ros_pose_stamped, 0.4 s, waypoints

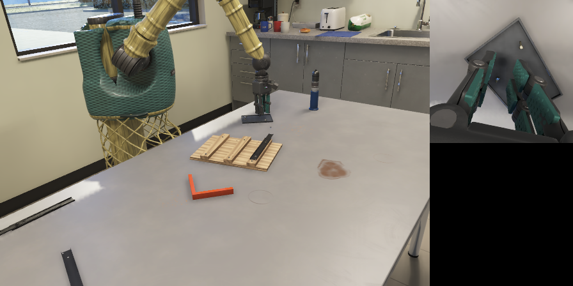R 686 -129 804, 3 -2 -100, -65 -76 0, 27. Base. Camera 831 -1717 1374, -22 88 -42, 98 21 -6
pose: {position: {x: 0.6863, y: -0.1290, z: 0.8039}, orientation: {x: 0.939, y: -0.343, z: 0.016, w: 0.007}}
gripper: {position: 0.0273}
base: {forward: 0.0000, left: 0.0000, turn_left: 0.000}

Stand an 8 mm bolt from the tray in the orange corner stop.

pose: {position: {x: 0.6865, y: -0.1291, z: 0.8016}, orientation: {x: 0.941, y: -0.339, z: 0.016, w: 0.007}}
